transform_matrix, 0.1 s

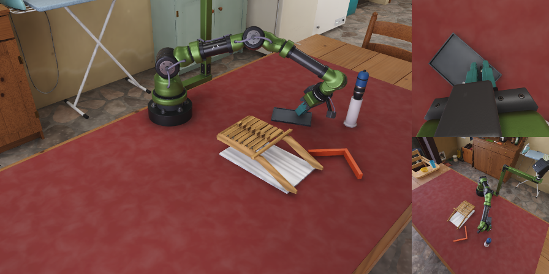R 346 366 21, -55 8 -83, 15 99 0, 13. Camera 985 -755 771, -59 56 -58, 69 73 1
matrix: -0.822 0.147 -0.551 0.346 0.121 0.989 0.084 0.366 0.557 0.002 -0.831 0.021; gripper: 0.013

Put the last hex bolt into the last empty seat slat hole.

matrix: -0.825 0.147 -0.545 0.346 0.124 0.989 0.079 0.367 0.551 -0.003 -0.834 0.019; gripper: 0.000
